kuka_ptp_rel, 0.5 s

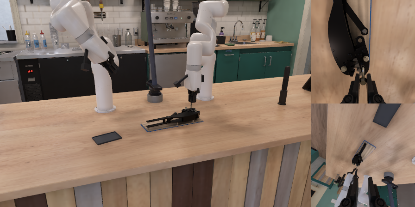R joints 44 -23 -54 120 17 84 44, 430 -329 1079, -8 59 -80, -82 -49 -29, 19. L joints 43 -9 -3 148 0 42 134, 341 97 873, -1 0 -100, -100 -8 1, 13. Camera 1464 -474 1268, -90 29 -32, 31 95 -1

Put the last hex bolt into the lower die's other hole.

R: GRIP(18.4)
L: PTP_REL {A1 -0.03, A2 0.88, A3 0.03, A4 0.28, A5 0.08, A6 -1.16, A7 -0.07}
L: GRIP(0.3)
